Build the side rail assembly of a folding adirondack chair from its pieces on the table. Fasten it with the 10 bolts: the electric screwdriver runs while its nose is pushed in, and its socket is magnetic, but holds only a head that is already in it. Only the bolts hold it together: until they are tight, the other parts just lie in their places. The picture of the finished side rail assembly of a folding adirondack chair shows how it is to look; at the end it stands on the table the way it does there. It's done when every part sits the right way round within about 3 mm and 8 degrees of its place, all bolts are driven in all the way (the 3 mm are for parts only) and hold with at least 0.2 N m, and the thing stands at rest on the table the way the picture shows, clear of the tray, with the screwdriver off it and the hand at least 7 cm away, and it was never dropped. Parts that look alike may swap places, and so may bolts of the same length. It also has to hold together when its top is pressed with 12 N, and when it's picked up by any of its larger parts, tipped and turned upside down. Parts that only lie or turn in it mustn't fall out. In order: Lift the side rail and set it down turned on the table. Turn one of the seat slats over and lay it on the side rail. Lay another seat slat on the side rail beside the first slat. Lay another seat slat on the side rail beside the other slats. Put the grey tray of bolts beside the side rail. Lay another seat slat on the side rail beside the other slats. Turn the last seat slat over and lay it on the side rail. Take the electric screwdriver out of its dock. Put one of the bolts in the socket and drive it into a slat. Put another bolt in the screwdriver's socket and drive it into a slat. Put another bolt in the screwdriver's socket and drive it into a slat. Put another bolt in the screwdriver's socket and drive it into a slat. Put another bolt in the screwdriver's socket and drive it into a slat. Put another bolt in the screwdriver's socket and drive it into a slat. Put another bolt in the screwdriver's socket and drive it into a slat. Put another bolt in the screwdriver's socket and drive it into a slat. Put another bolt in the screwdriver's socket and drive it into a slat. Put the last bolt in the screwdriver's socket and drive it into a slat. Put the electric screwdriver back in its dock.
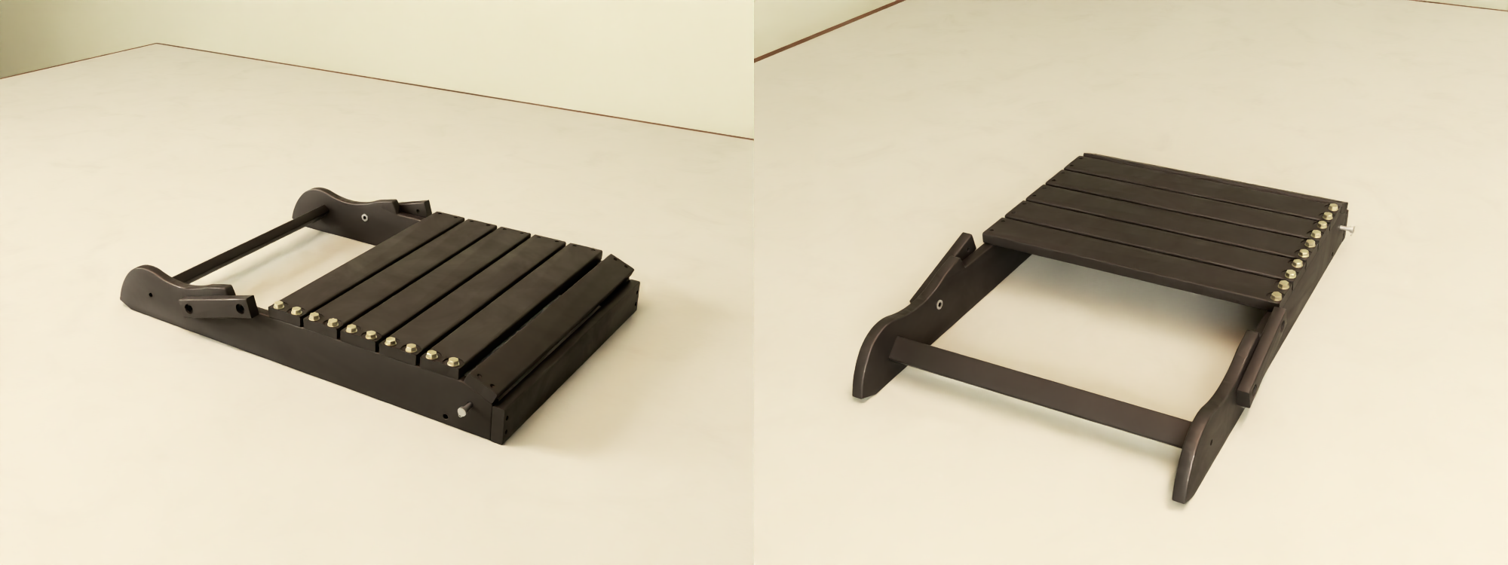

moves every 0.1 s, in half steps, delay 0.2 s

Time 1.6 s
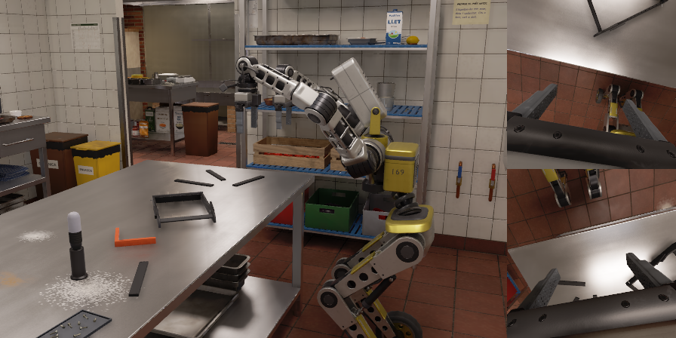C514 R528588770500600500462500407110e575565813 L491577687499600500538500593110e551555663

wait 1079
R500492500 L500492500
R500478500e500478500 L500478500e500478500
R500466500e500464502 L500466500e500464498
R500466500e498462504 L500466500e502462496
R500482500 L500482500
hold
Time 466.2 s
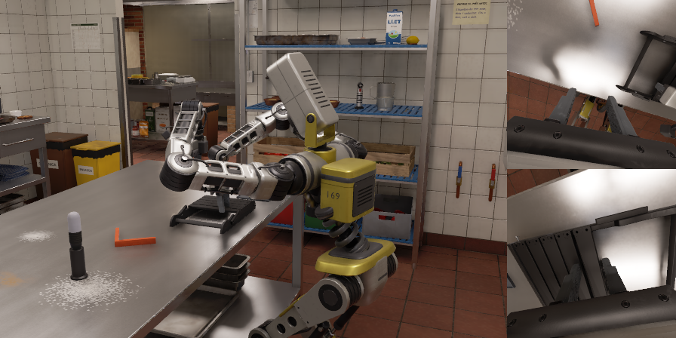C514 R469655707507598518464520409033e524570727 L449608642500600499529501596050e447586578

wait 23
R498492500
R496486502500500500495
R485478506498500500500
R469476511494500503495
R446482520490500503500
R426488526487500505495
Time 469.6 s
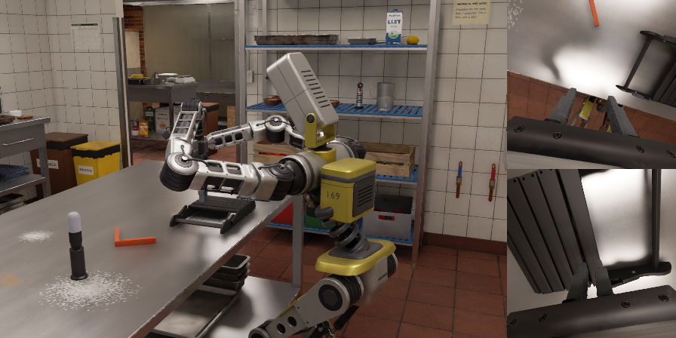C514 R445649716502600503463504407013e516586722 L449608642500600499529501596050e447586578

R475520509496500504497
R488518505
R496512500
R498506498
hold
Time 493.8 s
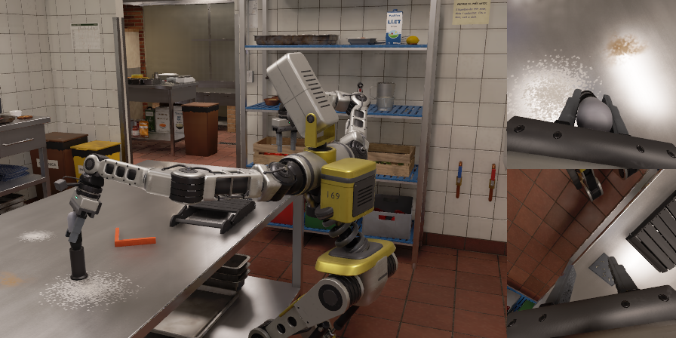C514 R530608748500600500416500446085e600565758 L368635584464591479451500587035e453592565

R518500502500504500500 L502472500
R521498504500504500500 L502458500
R521498504500504500500 L500448500
R516500502 L500434502
R510502503500502500500 L502428504
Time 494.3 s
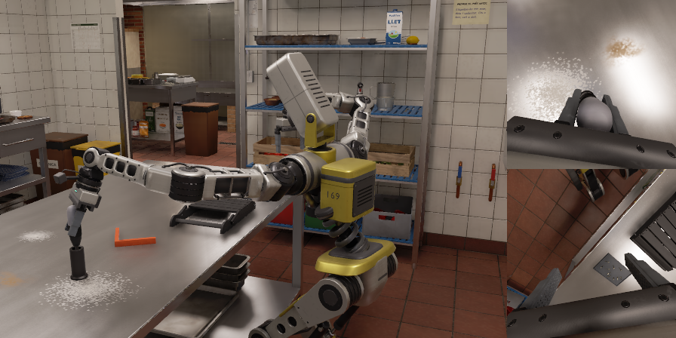C514 R534608749500600500414500449105e604567758 L369628583464591479451500587035e453590566

L507424509500504500500
L514428517500510498500
L523436530500516496500
L533446541500524496500
L546458553501534494500
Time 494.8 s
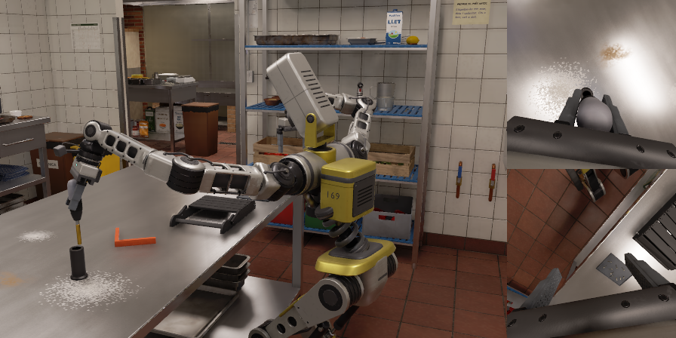C514 R536608749500600500414500450105e606568758 L371609587464591482457501590035e452584569

L557468562501542494500
L564478570501546494500
L566484575501548494500
L571494577501550494500
L571500579504552496500
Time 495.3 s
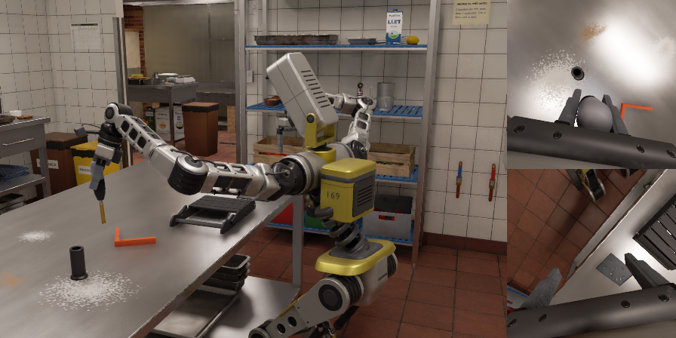C514 R536608749500600500414500450105e606568758 L386601604464593496493502600035e455585566

L571502579504550496500
L571502581504550498500
L573506581502552502500e504500496
L573508579502552504500
L573512577504550504500
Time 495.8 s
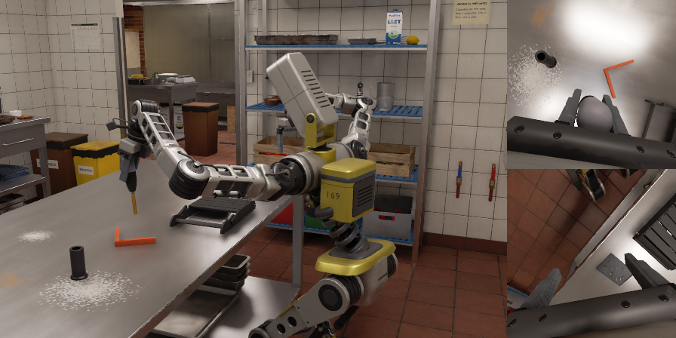C514 R536608749500600500414500450105e606568758 L405602624467593514539500592035e456587564

L568516575504546504500
L559518564504542504500
L548516553504536504500
L536514540504526504500
L527512529502518502500
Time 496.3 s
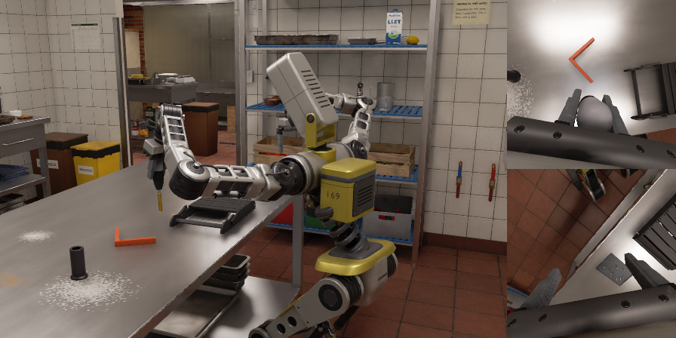C514 R536608749500600500414500450105e606568758 L421606642472591529572500570035e455587564

L516506518502512502500
hold
L502500502
hold
L500498500
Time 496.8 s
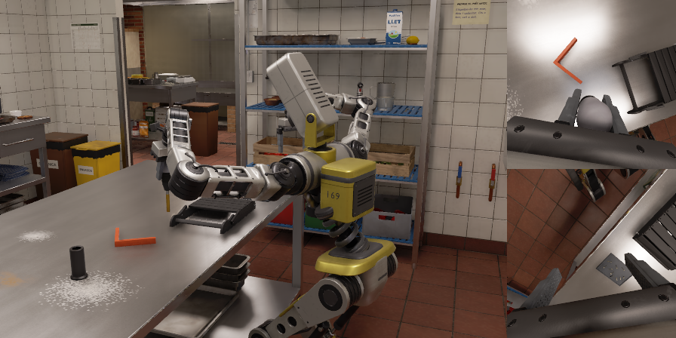C514 R536608749500600500414500450105e606568758 L425608646473591533578500562035e455588564

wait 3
R502500500 L500498504 B500500496
R508500501500502500500 L501498510500502500500 B500500488
R519500504500506500500 L502498522500506500500e497482510 B500500480
R525500505500508500500e524510495 L503498530500508500500 B500500471
R527500505500506500500 L501496532500506500500 B500500463
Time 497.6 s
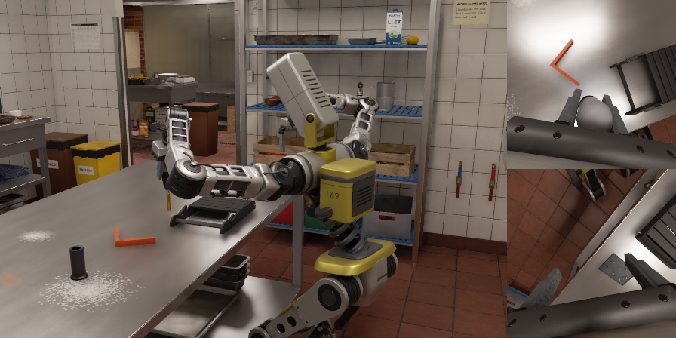C514 R541608750500600500411500454105e611569757 L426608653475591534581500558035e452586569

R526498503500506500500 L504498534500506500500 B500500456
R526500501500508500500 L506498534500508500500 B500500449
R526500499500508500500 L507498529500508500500 B500500442
R526500499500506500500 L509498529500506500500 B500500436
R524500497500506500500 L509498527500506500500 B500500431
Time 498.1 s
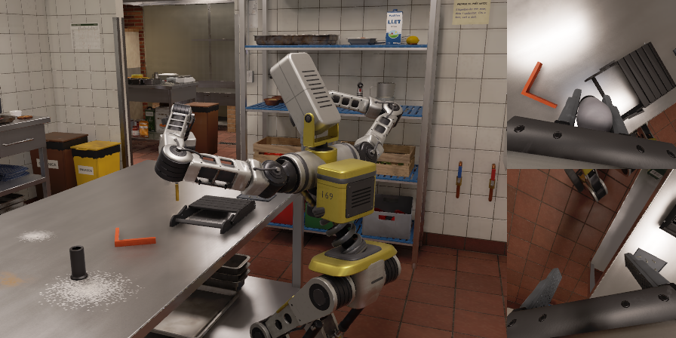C514 R566608751500600500403500477105e635574744 L431608683484591539593500538035e439581594

R520500498 L509498523 B500500427
R518500496500504500500 L510498519500504502500 B500500423
R516500496500504498500 L510498515500504502500 B500500419
R513500495498504500500 L509498513500504500500 B500500417
R510500495498504500500 L507498509 B500500416
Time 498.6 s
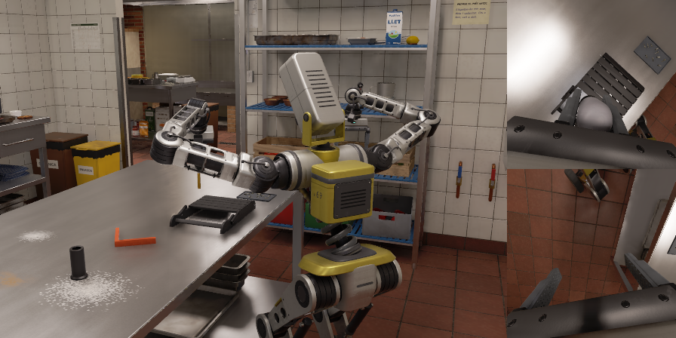C514 R600608743500600500400500508105e662578717 L450608722497591542600501507035e431578633

R506500495 L507496505502502500500 B500500416
L504496502502502500500 B500500416
B500500417
L498498498 B500500419
R498500502 L494498497500498500500 B500500422
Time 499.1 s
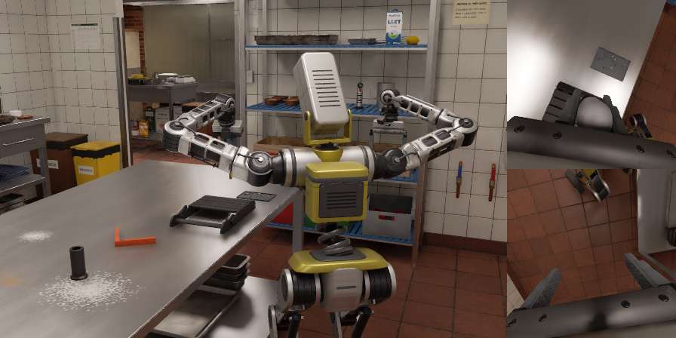C514 R629608724500600500408500540105e680579680 L481608752511591541597500474035e434578674

R495498507500498500500 L491498493 B500500426
R491498509500496498500 L487498491500498500500 B500500431
R491500511500496498500 L485498492500496500500 B500500436
R489500513500496500500 L481498492500494500500 B500500442
R490500515500494500500 L479498490 B500500448
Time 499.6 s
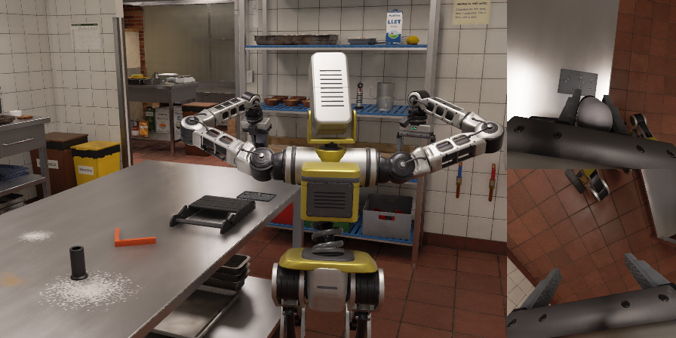C514 R646608704500600500421501562105e685577648 L509608768521591537587500451035e445579704

R488500517500494500500 L475498491500494500500 B500500455
R488500519500494500500 L471498491500494500500 B500500463
R488500521500494500500 L471498489500494500500 B500500471
R486500524502492500500 L469500489500492500500 B500500480
R486500524500492500500e492476519 L467500489500492500500 B500500488
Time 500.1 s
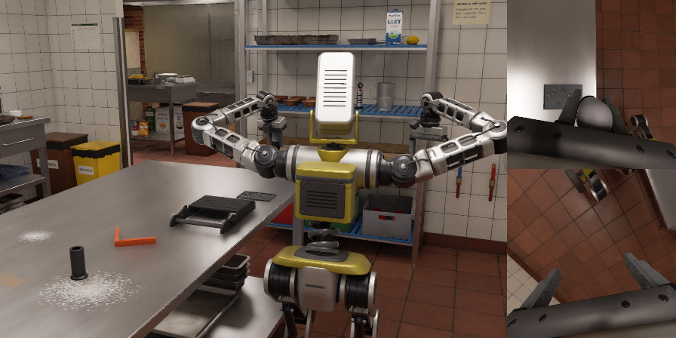C514 R652608695500600499428500569105e683573633 L522608772524591534581500442035e451582718

R486500524500492500500 L465498490500492500500 B502500495
R486498522500494500500 L469498491500494500500 B511500499
R490500519500496500500 L477500492500494500500 B525500501
R496502515500496500500 L488500499 B540500500
L494500501 B551500500
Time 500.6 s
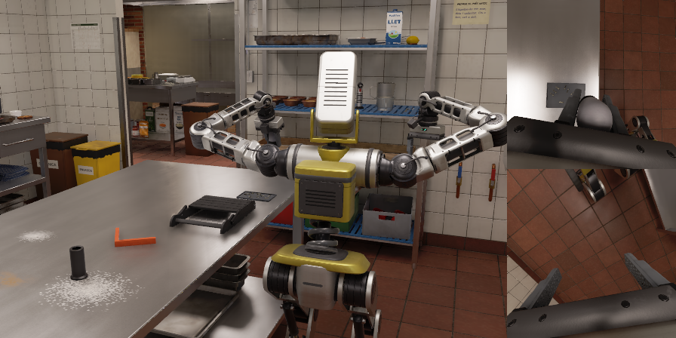C514 R651608702500600500425500566105e682568640 L519607774523590536584500446035e450587720

L500498500 B557500499
L500498500 B557500499
L502498500 B551500500
L500498498 B541500500
B527500500
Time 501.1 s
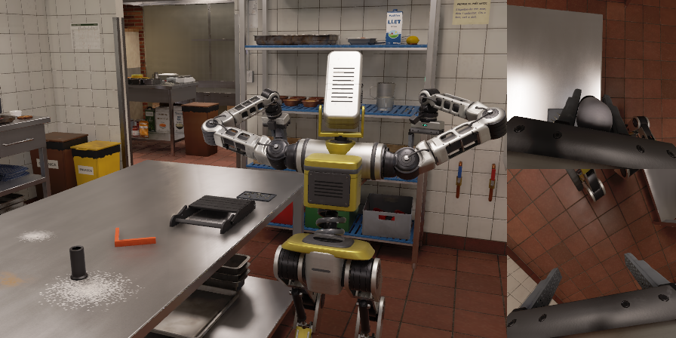C514 R661608730500600500425500566105e692568666 L528608801522591536584500446035e460587746

hold
R498498498 L498496496 B501500504
R494498503500498500500 L491496493500498500500 B498500510
R491500513500496500500 L483498494500496500500 B499500517
R490500517500494500500 L475500493500494500500 B500500524
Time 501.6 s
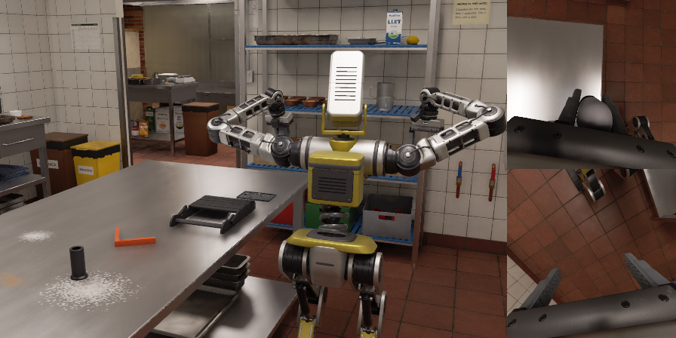C514 R663608738500600500423500564105e695567675 L529608806522591536585500448035e461588751

R488500517500494500500 L473498489500494500500 B501500531
R486500520500494500500 L473498489500494500500 B501500538
R484500520500494500500 L475498489500494500500 B500500545
R484500518500494500500 L474498485500494500500 B500500551
R486500516500494500500 L476498484500494500500 B500500556
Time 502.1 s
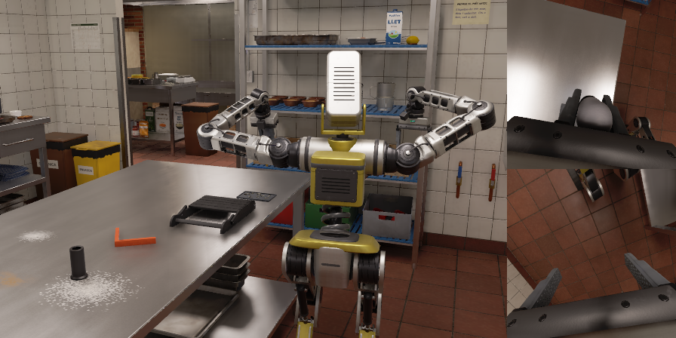C514 R651608753500600499413500550105e692565695 L507608797515591539593500464035e451592733

R487500513502494500500 L478498486500494500500 B500500561
R485500512502494500500 L480498486500494500500 B500500566
R485500510500496500500 L482498484498494500500 B500500571
R485500510500496500500e487488507 L484498486498496500500 B500500575
R487500507500496500500 L488498485500496500500 B500500578
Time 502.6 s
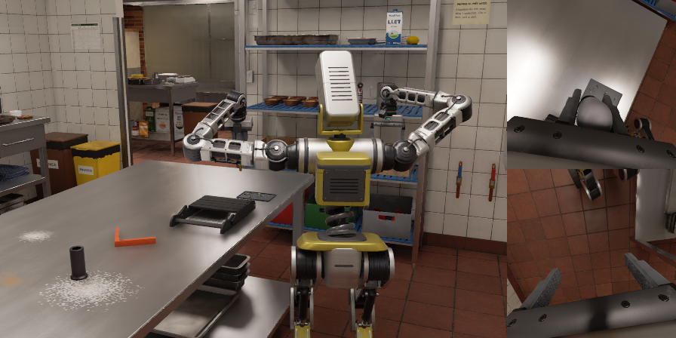C514 R628608772501600500403501523105e682563726 L477608774504591542600500492035e442596700

R488498505500496500500 L491498487 B500500581
R490500505 L493498489500496500500 B500500583
R492500503500498502500 L493498491 B500500585
R494500501 L497498490 B500500586
R496500500500498500500 L497498494 B500500586
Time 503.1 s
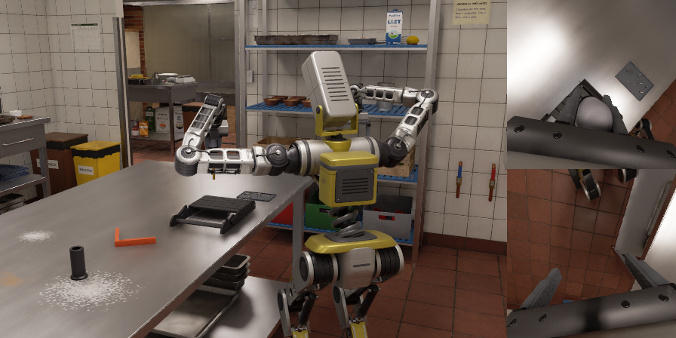C514 R595608786500600500400500490105e661561758 L452608738490591541597500525035e443599658

L500498496 B500500586
B500500585
L502498502 B500500584
R504500500 L500498504 B500500582
R506500501500502500500 L501498508 B500500579
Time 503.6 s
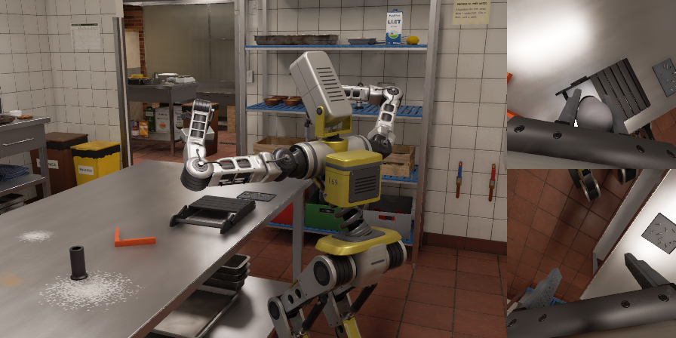C514 R561608788501600500409500459105e632561783 L441608697478591536584500554035e457599619

R508500501 L501498510500502500500 B500500575
R510500503500504502500 L501498512 B500500572
R513500505 L499498514498504500500 B500500568
R513500505500504500500 L500498516 B500500563
R515500506500504500500 L498500518500504500500 B500500557
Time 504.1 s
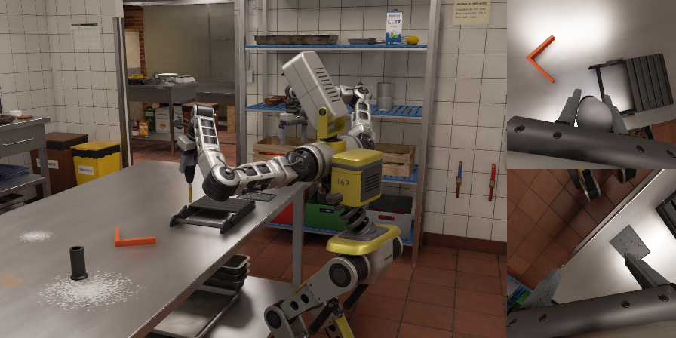C514 R534608782500600500422500437105e605562796 L441608663469591528568500574035e477597591

R517500506500504500500 L498498520500504500500 B500500552
R519500508500504500500 L496498523500506500500 B500500546
R517500508500506500500 L495498525500506500500 B500500540
R517500510500506500500 L493498527500506500500 B500500533
R519500512500506500500 L493498527500506500500 B500500526
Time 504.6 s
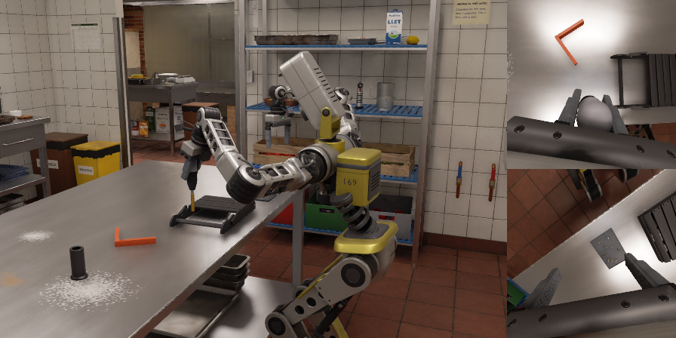C514 R520608775500600500432500427105e587564801 L445608645465591523557500582035e493594577

R521500512500506500500 L493498527500506502500 B500500519
R521500512500506500500 L493498527500506502500e491478509 B500500512
R521500512500506500500 L493498529500506500500
R521500512500506500500 L493496529500506500500
R517500510500506500500 L494498523500506500500
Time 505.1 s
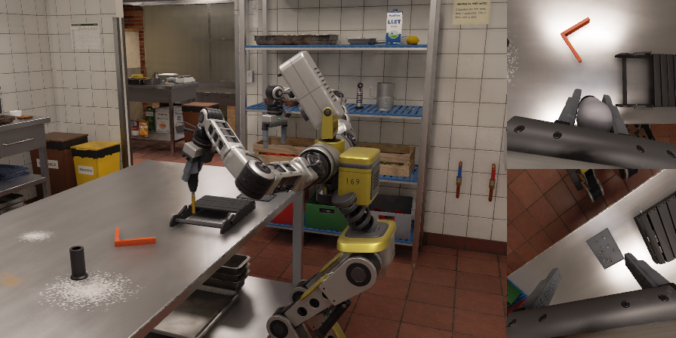C514 R520608775500600500433500426105e585566804 L445608644465591523556500583035e497589575

R511500505 L495498513
R504500502 L498498504
hold
hold
hold
L500498500
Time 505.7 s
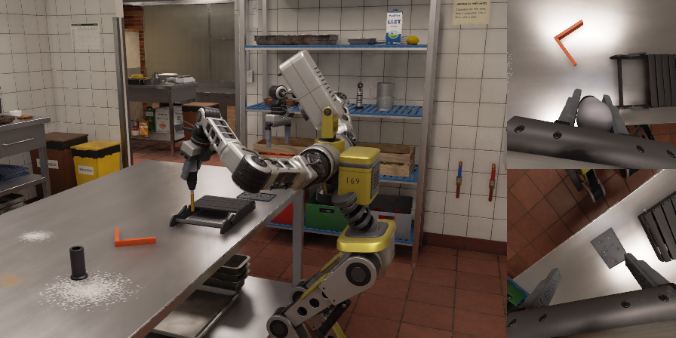C514 R522608777500600500431500428105e587568804 L444608647466591524558500581035e495587576

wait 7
L502498500
R496506500500498500500 L505498506
R490514501500496500500 L510498515
R480528500500492500500 L517500530
R472542501500486500500 L525500544
R462558500500480500500 L533502561
R452568499500478500500 L540504574
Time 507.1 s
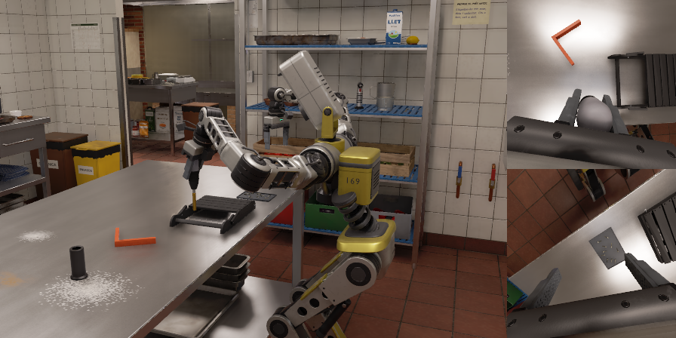C514 R519612776500600500434500425105e584569805 L447608652465591524558501581035e493585578

R446578500500476500500e450506499 L545504584500498500500e471450545
R444584500500474502500 L548502589
R448578502500476502500 L554500593
R456566503500478502500 L556500595e472440573
R466548502500484502500 L554500593
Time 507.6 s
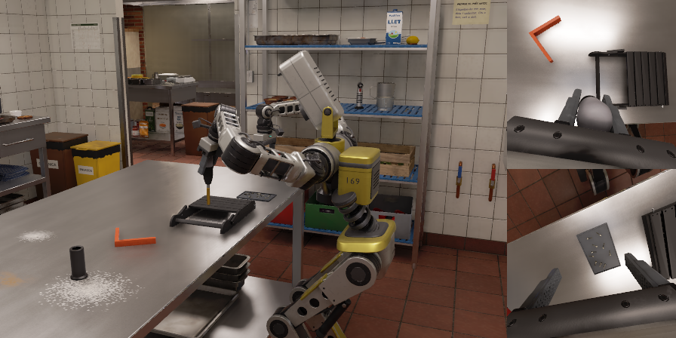C514 R506632777501600500452500412105e570572805 L458609673465591523557501582035e485572592

R476534503500488502500 L552498591
R486518501 L550496593502498498500e484448596
R494506501500498500500 L552496595
R498500500 L555500597
L553506597500500500500e504464612
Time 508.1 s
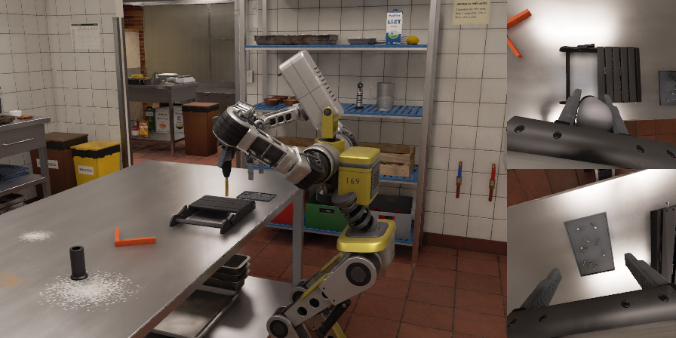C514 R499642777500600500462500407105e564574805 L472609698465591523556500583035e480557616

R500500500 L550512595
L550514591
L543516578
L535516565502498500500e518492575
L525514546
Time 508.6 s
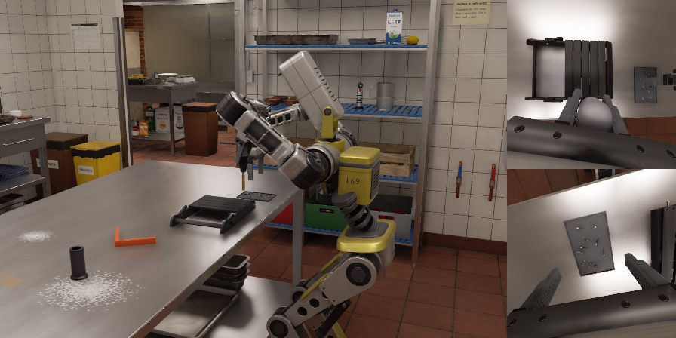C514 R499642777500600500462500407105e564574805 L486612723465591523556501583035e482551645

L515508531
L506504517
L503502508
hold
hold
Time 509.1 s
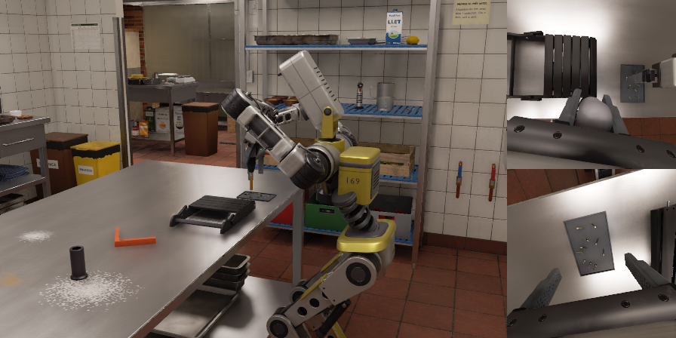C514 R499642777500600500462500407105e564574805 L491615732465591523555500583035e485551654

hold
hold
hold
hold
hold
hold
L500498500
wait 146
R500500500500500500495
R500500500500506500500
R502500500500514500495
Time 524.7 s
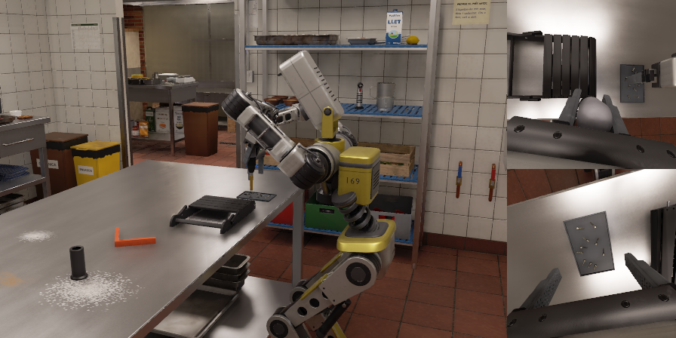C514 R499642777500600500462500407100e564574805 L491615732465591523555500583035e485551654

R504502500500528500500e504492498
R506506499500540500495
R508508499500558500500
R510508501500574500495e507508505
R510508503500584500500
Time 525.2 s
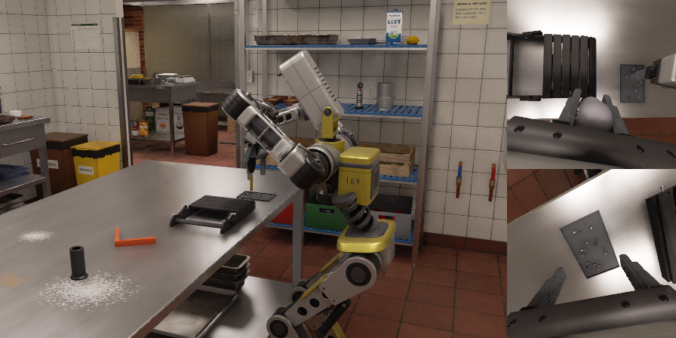C514 R500643777500600500436500423090e565573804 L491615732465591523555500583035e485551654

R512512503500592500495
R512512499502596500500e507508505
R512512499502596500495
R514512499500596500500
R514512499500596500495
